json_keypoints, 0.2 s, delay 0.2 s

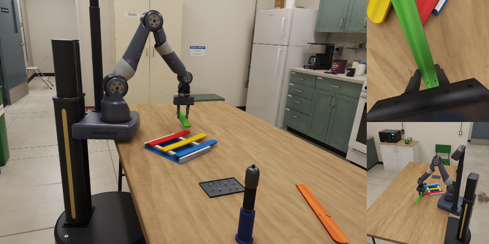R 411 133 79, -1 0 -100, -99 -13 1, 37. Base. Camera 345 -1366 522, 5 95 -30, 100 -4 4
{"arm": {"points": [412.8, 133.7, 198.9, 439.5, 137.1, 78.5, 382.7, 129.6, 79.3]}, "base": [0.0, 0.0, 0.000]}

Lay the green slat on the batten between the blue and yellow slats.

{"arm": {"points": [426.7, 34.5, 203.4, 449.2, 29.8, 83.1, 400.8, 39.2, 83.8]}}
